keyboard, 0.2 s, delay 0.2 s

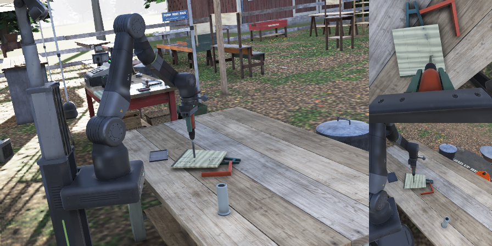R -31 547 1847, 0 100 0, -35 0 -94, 36. Base. Camera 740, -3 27 96, 99 11 0

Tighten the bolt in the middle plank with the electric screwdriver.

> f4 s1 x36
